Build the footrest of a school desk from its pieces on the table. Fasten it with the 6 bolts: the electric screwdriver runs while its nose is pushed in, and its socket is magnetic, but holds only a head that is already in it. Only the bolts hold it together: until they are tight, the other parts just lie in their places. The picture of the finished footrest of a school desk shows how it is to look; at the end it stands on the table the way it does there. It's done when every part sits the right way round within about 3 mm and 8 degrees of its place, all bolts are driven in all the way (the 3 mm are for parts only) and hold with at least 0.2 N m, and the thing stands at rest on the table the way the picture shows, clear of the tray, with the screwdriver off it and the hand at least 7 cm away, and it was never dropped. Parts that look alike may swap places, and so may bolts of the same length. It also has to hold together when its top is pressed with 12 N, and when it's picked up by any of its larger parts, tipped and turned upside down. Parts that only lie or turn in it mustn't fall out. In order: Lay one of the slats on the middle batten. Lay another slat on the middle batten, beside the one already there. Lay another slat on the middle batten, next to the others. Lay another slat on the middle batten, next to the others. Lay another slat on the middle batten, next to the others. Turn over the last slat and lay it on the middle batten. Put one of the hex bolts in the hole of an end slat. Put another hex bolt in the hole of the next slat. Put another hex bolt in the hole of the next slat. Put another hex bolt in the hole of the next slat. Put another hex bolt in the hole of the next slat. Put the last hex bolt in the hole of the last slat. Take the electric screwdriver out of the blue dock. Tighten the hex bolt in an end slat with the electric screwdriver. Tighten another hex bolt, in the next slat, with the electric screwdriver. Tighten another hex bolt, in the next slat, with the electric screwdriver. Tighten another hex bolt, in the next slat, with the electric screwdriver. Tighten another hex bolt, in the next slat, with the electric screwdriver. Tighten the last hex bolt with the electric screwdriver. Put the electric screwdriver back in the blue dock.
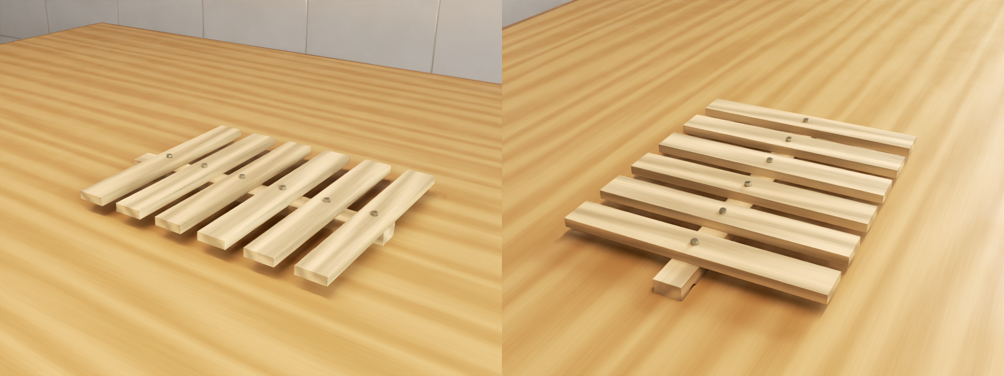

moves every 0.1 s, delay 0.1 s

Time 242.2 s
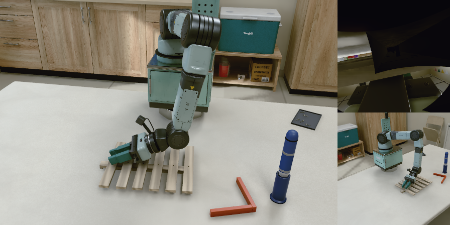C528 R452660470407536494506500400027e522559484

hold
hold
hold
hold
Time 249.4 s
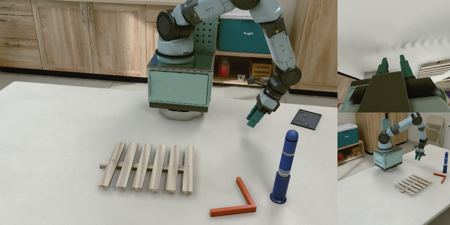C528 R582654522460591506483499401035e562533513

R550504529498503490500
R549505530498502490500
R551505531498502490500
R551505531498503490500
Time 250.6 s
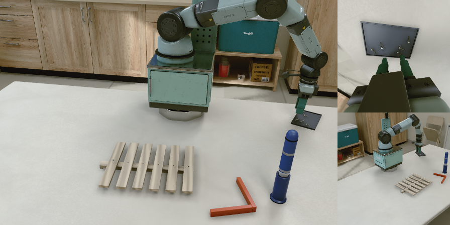C528 R641661559497600501472500404035e587547541

R511508509499500497500
R504505502
hold
hold
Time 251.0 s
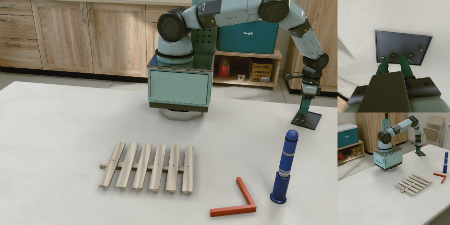C528 R645664562500600499471499404035e589549543

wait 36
R500500500500500500481
R500502500500501500500
R500505500500502500500
R500508501500502500500
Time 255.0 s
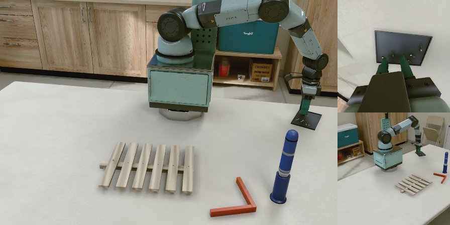C528 R645664562500600499471500404035e589549543

R500508501500502500500
R499508501
R500507500
R500505500
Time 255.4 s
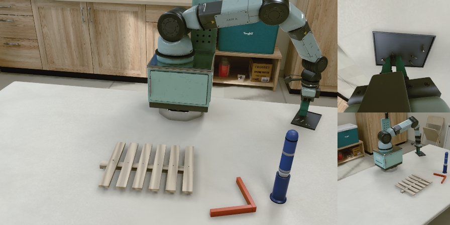C528 R645667562500600499468500405016e590551544

R501503500
hold
hold
R500500500500500500484
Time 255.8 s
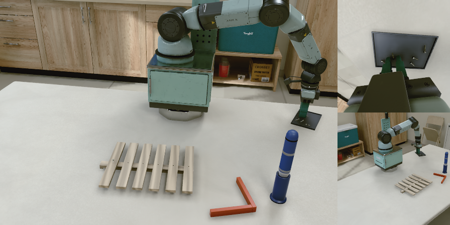C528 R645669562500600499468500405016e590552544

hold
hold
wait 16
R500499500
R499496499
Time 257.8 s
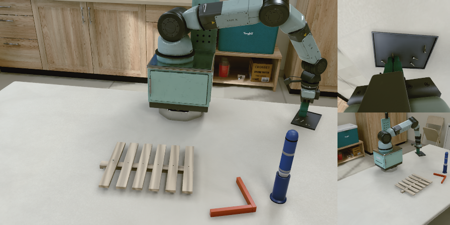C528 R645669562500600499468500405006e590552544

R497491497500500501500
R491486491501500502500
R483484484501500504500
R472485474502499506500
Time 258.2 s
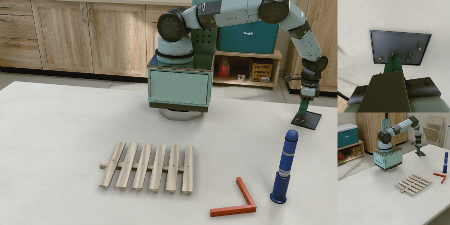C528 R643664560499600500469500405006e589549543

R464487467503498508500
R459491463503498509500
R457492463503498510500e478491466
R456493464503499510500
